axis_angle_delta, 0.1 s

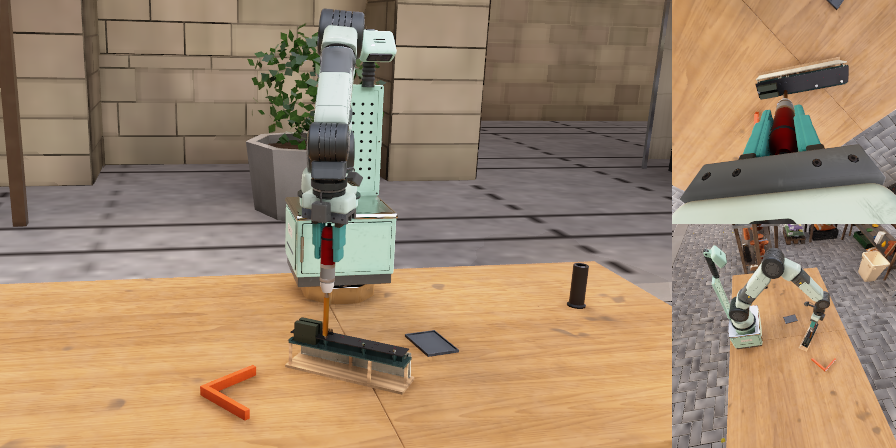R 459 -120 257, -7 4 -100, 59 81 -1, 30. Camera 1820 -398 693, -94 20 -26, 20 98 3

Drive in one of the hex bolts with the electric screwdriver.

position: 0.0 0.0 -0.4; rotation: -0.59 0.78 -0.20 0.2; gripper: 0.0
